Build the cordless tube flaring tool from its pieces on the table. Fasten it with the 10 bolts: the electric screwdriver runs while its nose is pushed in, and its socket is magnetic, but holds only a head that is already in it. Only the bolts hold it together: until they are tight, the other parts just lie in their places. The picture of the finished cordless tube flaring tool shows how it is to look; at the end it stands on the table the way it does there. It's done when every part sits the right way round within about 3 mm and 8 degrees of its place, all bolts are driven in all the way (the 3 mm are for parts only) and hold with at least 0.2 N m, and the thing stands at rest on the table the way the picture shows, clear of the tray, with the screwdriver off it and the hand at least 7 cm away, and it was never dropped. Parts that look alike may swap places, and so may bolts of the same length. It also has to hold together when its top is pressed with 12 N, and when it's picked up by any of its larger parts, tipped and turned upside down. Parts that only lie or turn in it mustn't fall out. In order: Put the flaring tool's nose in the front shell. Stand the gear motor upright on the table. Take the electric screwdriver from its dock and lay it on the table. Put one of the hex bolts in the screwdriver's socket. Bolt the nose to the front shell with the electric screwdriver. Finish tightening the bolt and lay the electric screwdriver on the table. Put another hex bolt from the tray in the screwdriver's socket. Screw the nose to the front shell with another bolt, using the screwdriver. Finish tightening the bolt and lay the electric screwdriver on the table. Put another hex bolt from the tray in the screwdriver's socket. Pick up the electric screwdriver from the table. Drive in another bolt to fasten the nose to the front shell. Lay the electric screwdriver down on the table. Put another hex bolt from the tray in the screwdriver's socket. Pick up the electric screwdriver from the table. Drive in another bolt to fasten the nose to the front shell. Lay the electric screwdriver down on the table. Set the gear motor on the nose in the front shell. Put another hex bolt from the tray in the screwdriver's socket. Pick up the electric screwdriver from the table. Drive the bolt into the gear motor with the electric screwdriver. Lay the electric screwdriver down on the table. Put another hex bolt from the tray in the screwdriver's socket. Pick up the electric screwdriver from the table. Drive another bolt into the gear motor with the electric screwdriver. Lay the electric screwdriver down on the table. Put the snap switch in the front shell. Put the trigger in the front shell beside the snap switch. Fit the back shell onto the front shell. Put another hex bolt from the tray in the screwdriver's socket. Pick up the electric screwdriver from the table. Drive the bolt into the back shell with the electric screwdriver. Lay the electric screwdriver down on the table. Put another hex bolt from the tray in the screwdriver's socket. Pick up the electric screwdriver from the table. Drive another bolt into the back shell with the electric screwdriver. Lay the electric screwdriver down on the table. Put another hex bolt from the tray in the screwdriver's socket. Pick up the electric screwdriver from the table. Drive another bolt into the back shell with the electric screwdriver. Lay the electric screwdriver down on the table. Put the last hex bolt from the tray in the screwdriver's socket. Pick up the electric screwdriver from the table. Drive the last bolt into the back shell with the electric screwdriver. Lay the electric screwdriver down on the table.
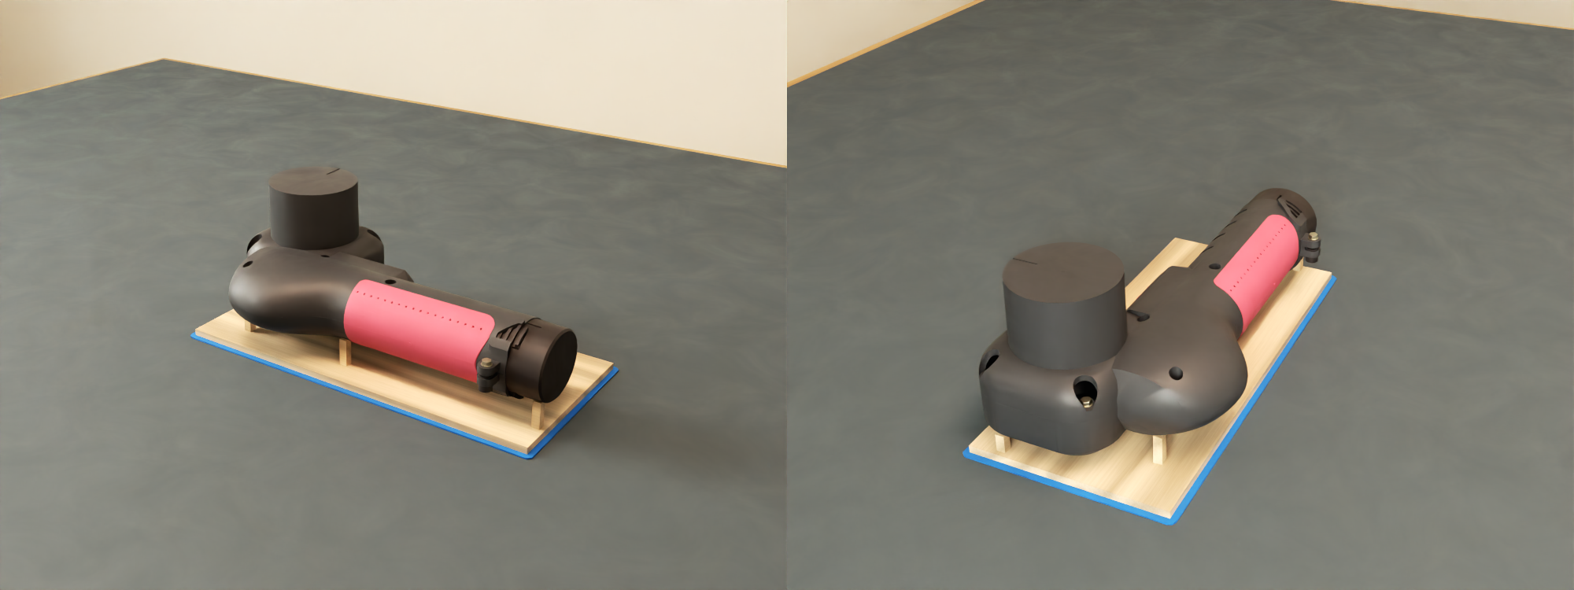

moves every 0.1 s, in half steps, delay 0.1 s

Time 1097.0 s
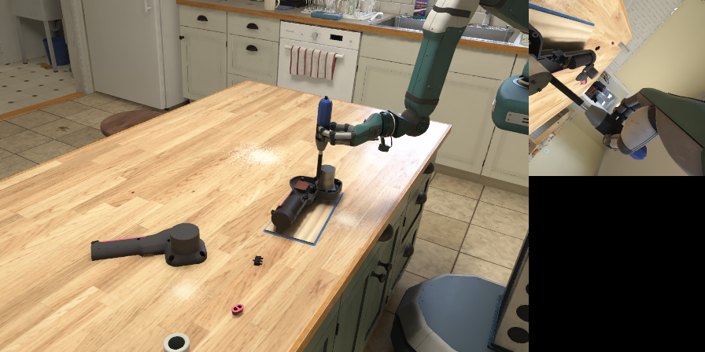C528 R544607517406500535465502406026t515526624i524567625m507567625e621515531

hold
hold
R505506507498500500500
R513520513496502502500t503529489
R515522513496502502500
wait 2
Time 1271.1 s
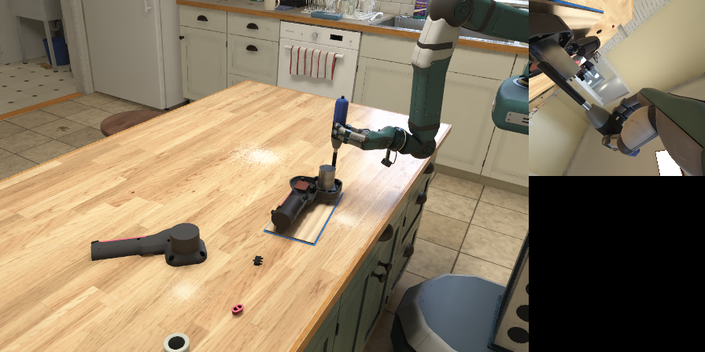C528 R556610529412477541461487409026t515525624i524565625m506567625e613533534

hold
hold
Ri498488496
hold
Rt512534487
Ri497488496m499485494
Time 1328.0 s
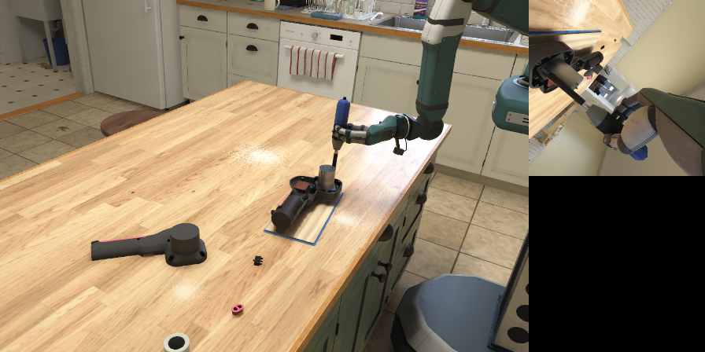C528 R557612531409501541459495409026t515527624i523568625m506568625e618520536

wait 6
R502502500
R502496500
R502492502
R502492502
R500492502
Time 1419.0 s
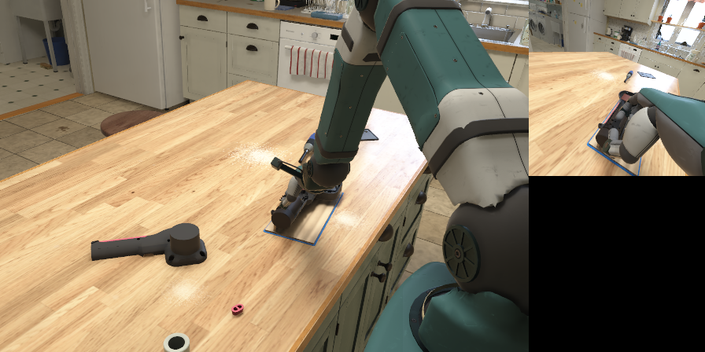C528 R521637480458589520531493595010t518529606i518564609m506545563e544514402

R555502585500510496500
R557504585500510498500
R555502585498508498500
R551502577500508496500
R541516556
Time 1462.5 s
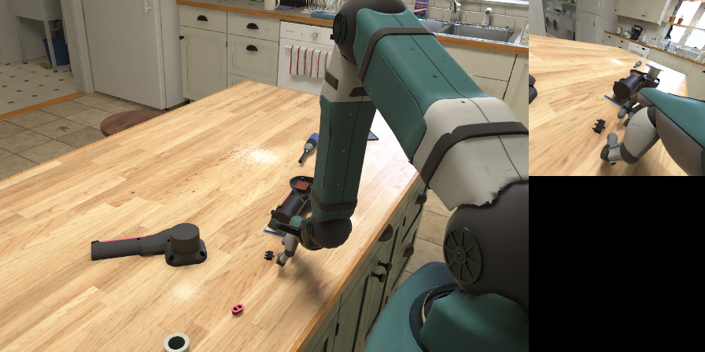C528 R518656455460590516521492597020t517522606i517571608m506544574e539525407

R484506505498494498500
R471512507498490496500
R469522507499490494500
R475530506498492496500
R486526503
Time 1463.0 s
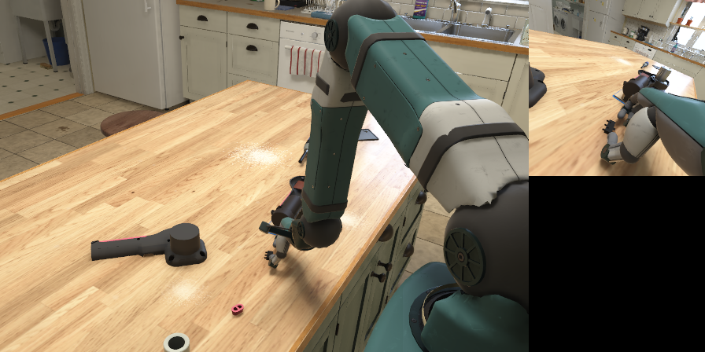C528 R512661456462592512515493599019t517523606i517571608m506544574e536529407

R494514501
R498508500
Ri500499500
Rt501503501i501495500
hold
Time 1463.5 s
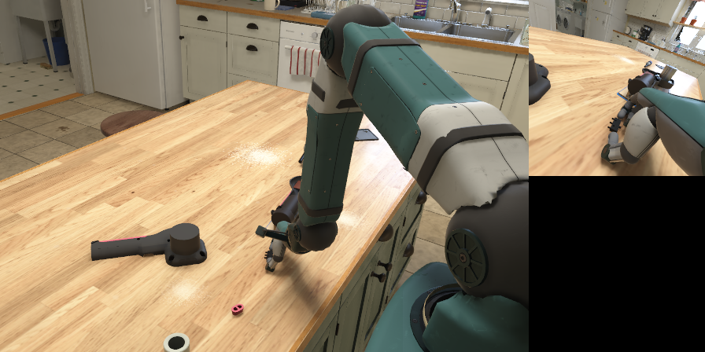C528 R512662456462592511514494599017t516524605i517569608m506544574e535530407

R502508502502500500500t501504502i500495500
Ri500495500
Ri501495500
Rt500498501i501495500
R500508504t500500501i500499499
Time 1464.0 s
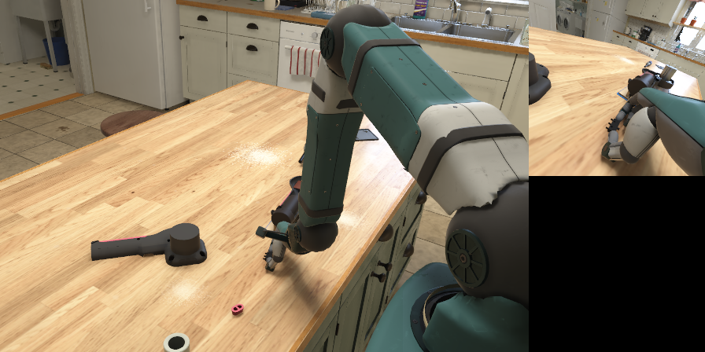C528 R512662456462592512514493599012t517526606i518563608m506544574e535530407

Rt500502500i500498498m500500499
Rt501505500i501496498m500500497
Ri501496498
Ri501495498m500500497
Rt500503499m500500497
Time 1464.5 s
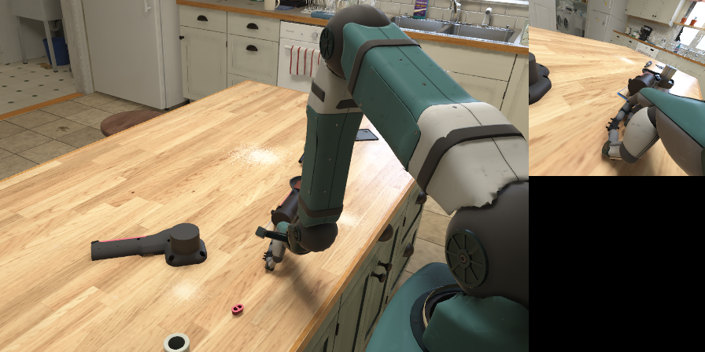C528 R512662456462592512514493599011t518528606i518563608m506544571e535530407

Rm500500497
Rm500500497
Rm500500497
Rm500500497
Rm500500497
Rm500500497
Rm500501498
hold
Rm500501499
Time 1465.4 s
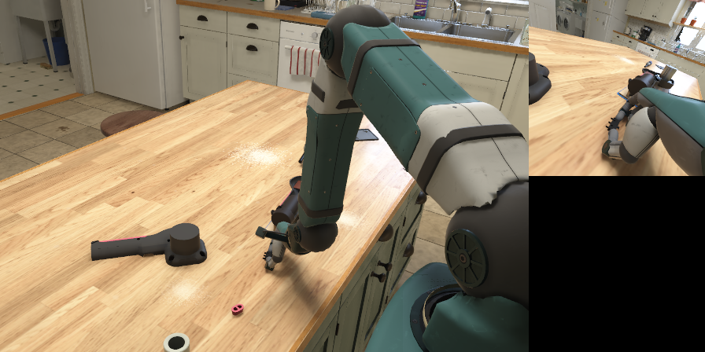C528 R512662456462592512514493599011t518528606i518564608m506545563e535530408

hold
R502498504
R502480504
R502472502
R502478500
hold
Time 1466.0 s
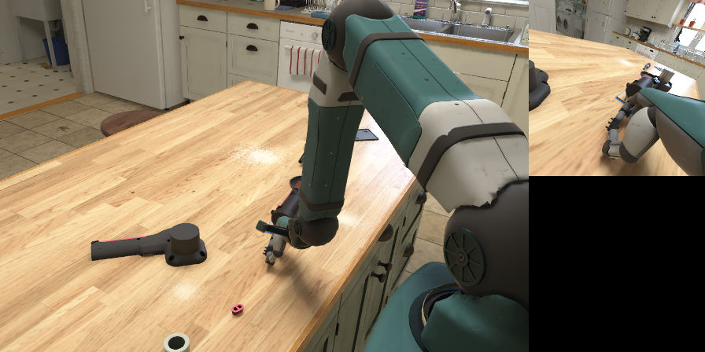C528 R512658457462592512514493599011t518528606i518563608m506545563e535527407

hold
hold
hold
hold
hold
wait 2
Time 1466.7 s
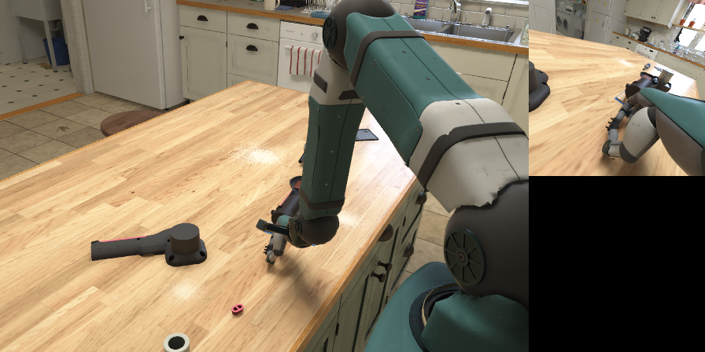C528 R512658457462592512514493599011t518528606i518563608m506545563e536527406

hold
R500492500
R500470500
R502444502
R505420509500502500500
R514414525500504500500t499503498
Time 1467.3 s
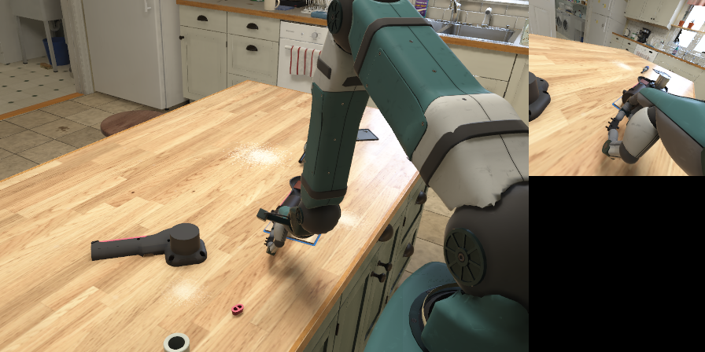C528 R512648457462592513515493599011t518528606i518563608m506545563e537517403

R526430550500508500500
R534454573500512502500
R538478588500514502500
R542494590500514502500
R546500592500514502500
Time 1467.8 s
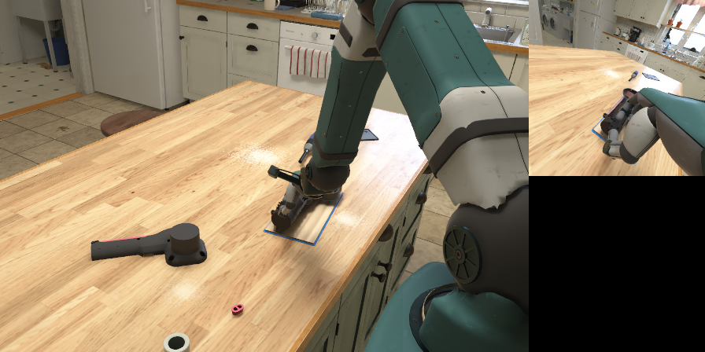C528 R519637473463591516523493597011t517528607i518564608m506545563e543511401

R550500593502514502500
R552500591502512500500
R552500591502512500500i500494498
R554498591502512502500
R551502581502512502500
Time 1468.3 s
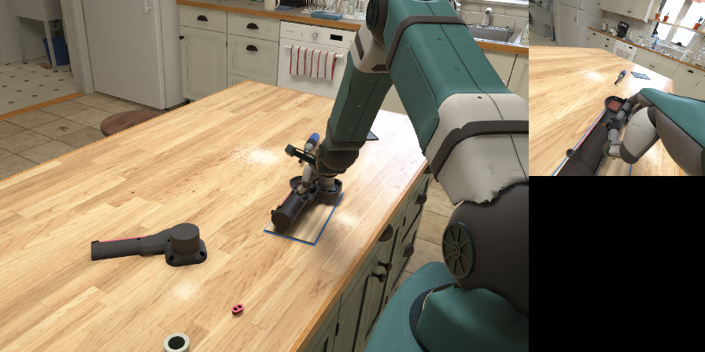C528 R531637497463591520534493594011t517529607i518564608m506545563e549520407

R541514560502508500500
R527528537502506500500
R515534517
R505528507
hold
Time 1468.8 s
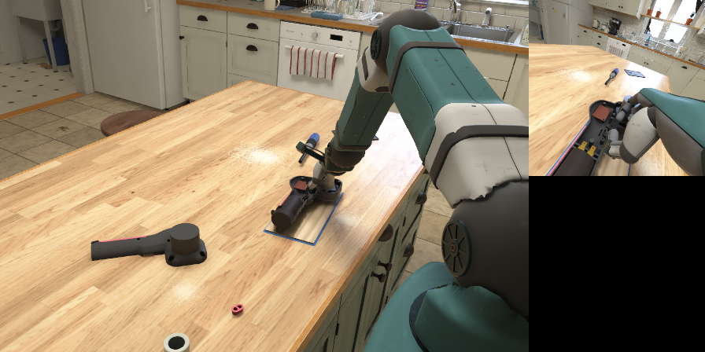C528 R539643508464590522540493592011t517529606i518564609m506545563e554531411

hold
hold
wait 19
Rt500503497
hold
hold
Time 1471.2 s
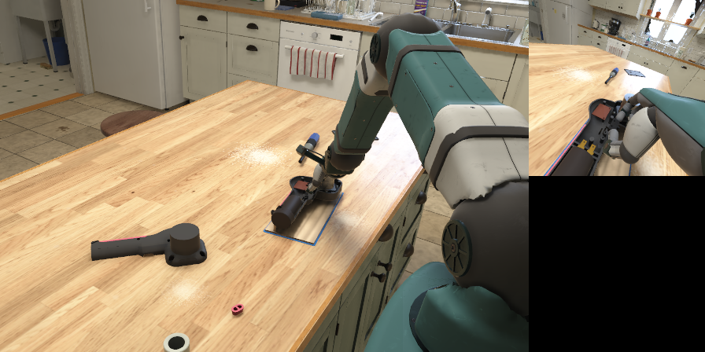C528 R539644509464590523540493592011t517529606i517564609m506545563e554533412

Ri501494498
hold
hold
hold
R494510501494496497500
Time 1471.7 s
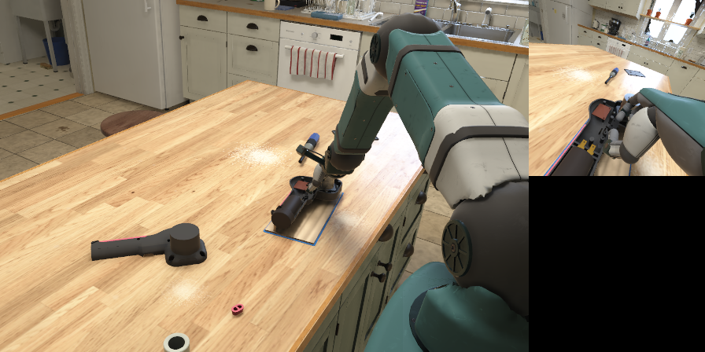C528 R539644509464590523540493592011t517529606i517564609m506545563e554533412

R485526507487492493500
R485528509485490491500
hold
Rt499502498
hold
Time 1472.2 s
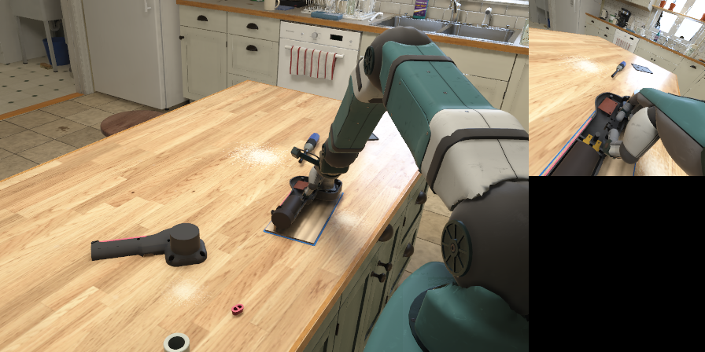C528 R537648509467593513535499594011t517529606i517564609m506545563e552537413

hold
hold
hold
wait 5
R500504498
R500510496
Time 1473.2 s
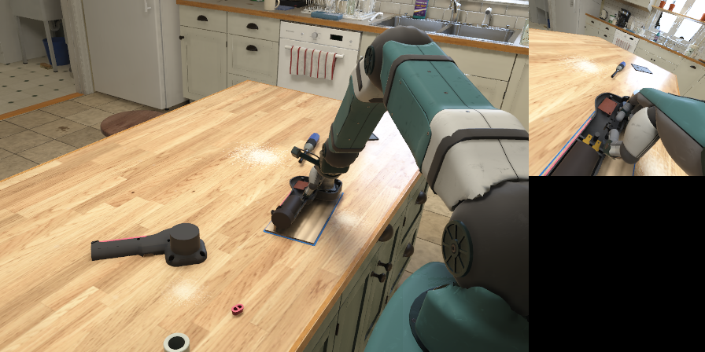C528 R537648509467593514535499594011t517529606i517564609m506545563e552537413

R502512496
R502510496
hold
R500502500
hold
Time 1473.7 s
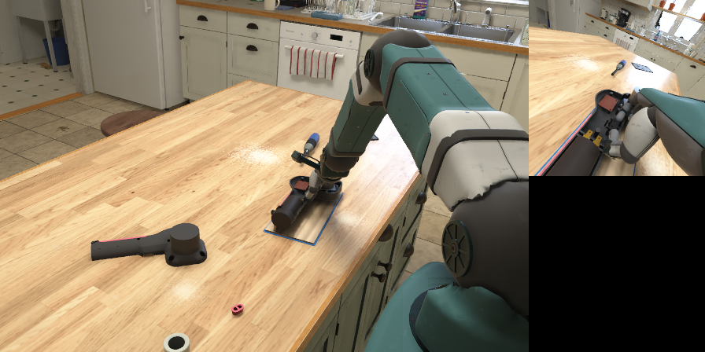C528 R537650509467593514535499594011t517529606i517564609m506545563e553538413

hold
hold
hold
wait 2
Rt500502498
hold
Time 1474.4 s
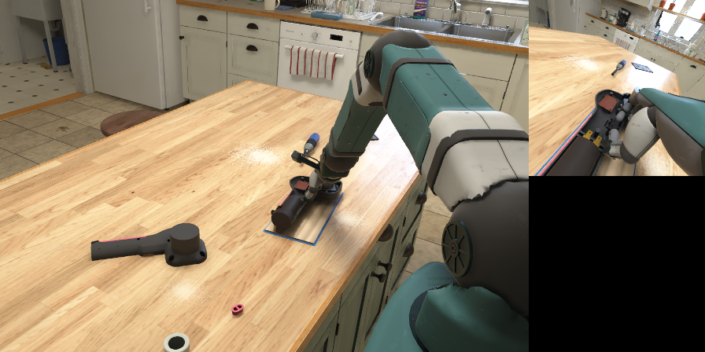C528 R537650509467593514535499594011t517529606i517564609m506545563e553539413

R498500500
R498502502
hold
R500502500
hold
hold
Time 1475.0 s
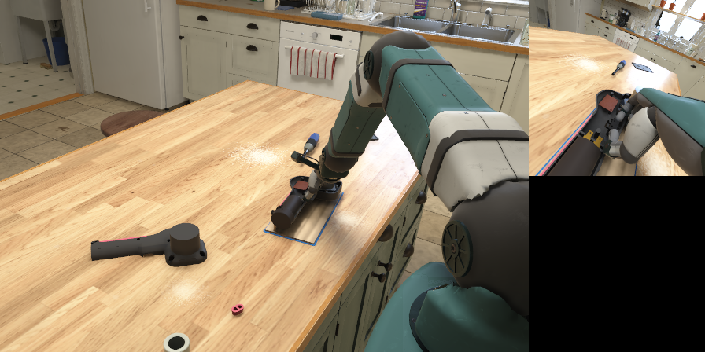C528 R537651509467593514535499594011t517529606i517564609m506545563e552539413

R500500500
hold
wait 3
R500500502
hold
R500500502
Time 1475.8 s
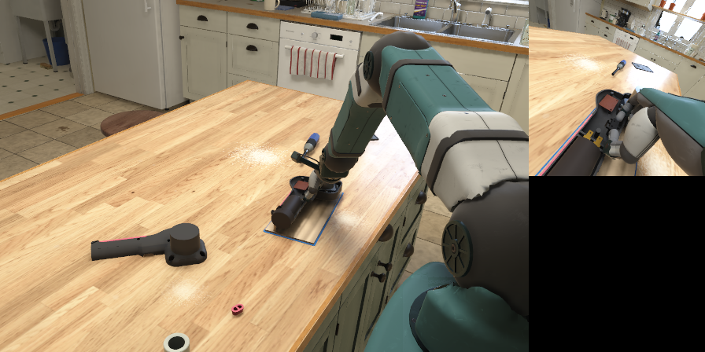C528 R537651509467593514535499594011t517529606i517564609m506545563e552539413

R500500500
hold
R500500498
R502500498
R502500500
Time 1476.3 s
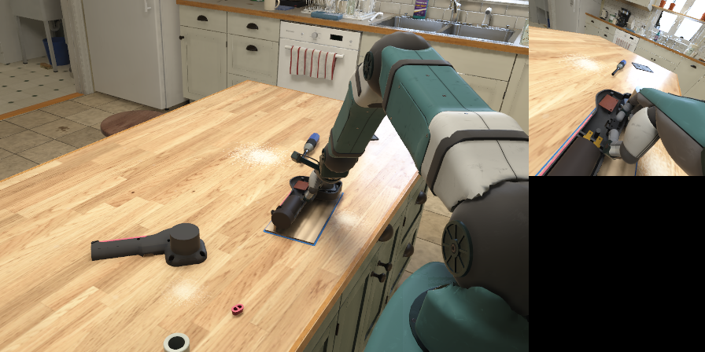C528 R537651509467593514535498594011t517529606i517564609m506545563e552539413

hold
R500500500i501494497
R498500500
R498500498
hold
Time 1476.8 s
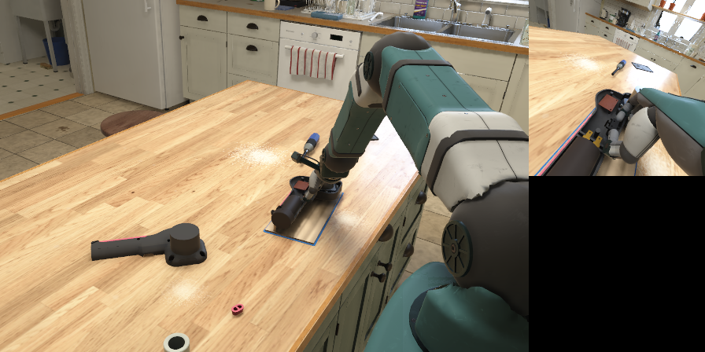C528 R537651509467593514535499594011t517528606i518564609m506545563e552539413

hold
Ri501494498
R500500500
hold
hold
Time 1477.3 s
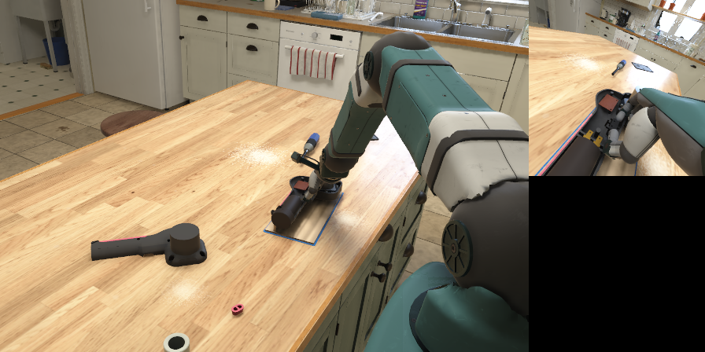C528 R537651509467593514535499594011t517529606i517564609m506545563e552539413

R498500498
R500500498
R502502500
hold
hold
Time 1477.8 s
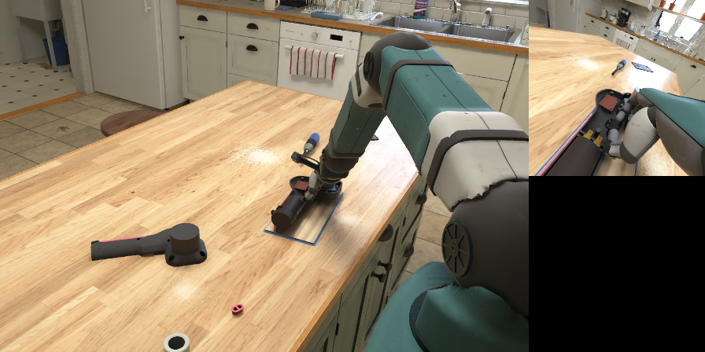C528 R537651509467593514535499594011t517529606i517564609m506545563e553540413

R500500500
R498500500
Ri501494497
hold
hold
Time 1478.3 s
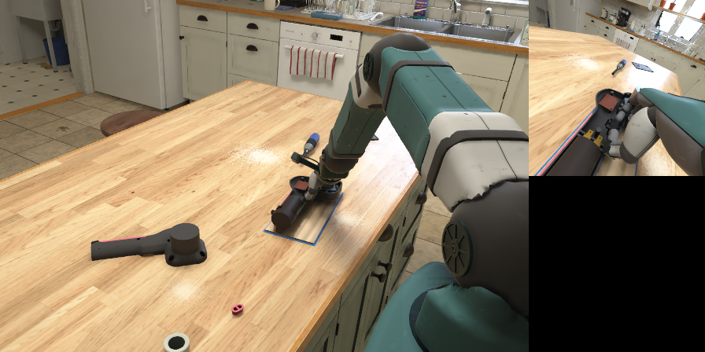C528 R537651509467593514535499594011t517529606i517564609m506545563e552540413

hold
hold
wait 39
R500502500
hold
R502504500
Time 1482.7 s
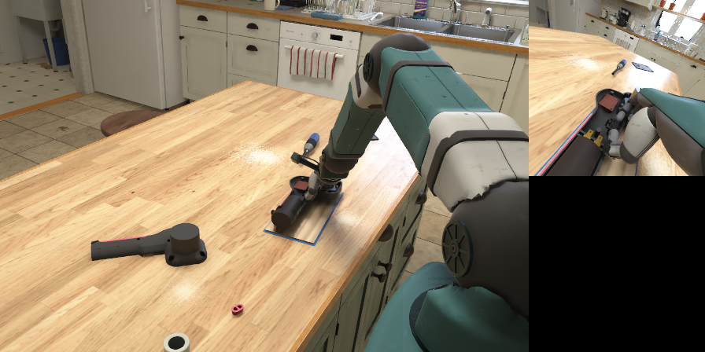C528 R537651509467593514535499594011t517529606i517564609m506545563e552540413

hold
hold
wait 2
R500502500
hold
hold
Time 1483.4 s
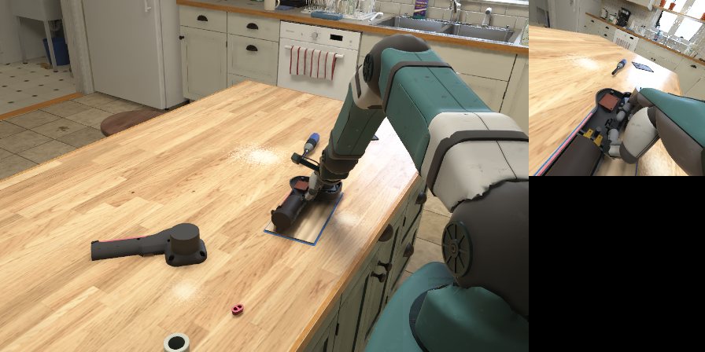C528 R537652509467593514535499594011t517529606i518564609m506545563e553540414

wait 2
Rt499501499i500497499
Rt500501500i500499500
Rt500498500i500502500
Rt500495502i500504500
hold
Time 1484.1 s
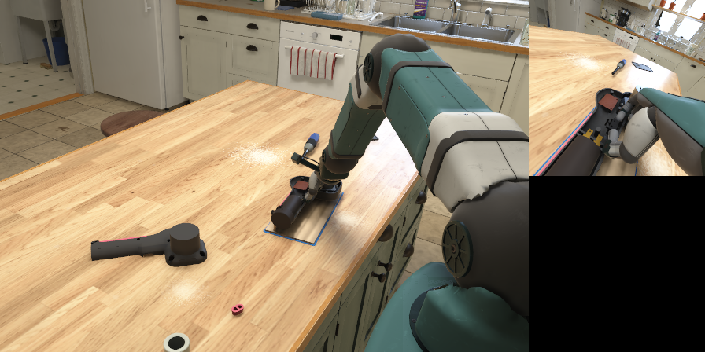C528 R537652509467593514535499594013t518527606i517566609m506545563e553540414

Rt499497501
Rt499497500
Rt499497499
hold
Rt499498500
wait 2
